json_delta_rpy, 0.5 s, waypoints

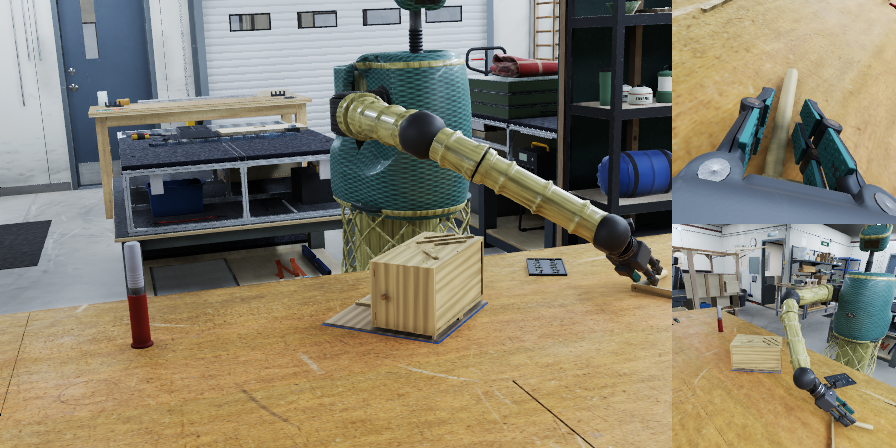R 805 247 34, -34 73 -59, 91 42 0, 33. Base. Camera 2355 -1064 626, -92 31 -22, 33 94 -5

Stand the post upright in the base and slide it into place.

{"arm": {"position": {"x": 0.1, "y": 0.0, "z": 0.2}, "grip": 0.00}}
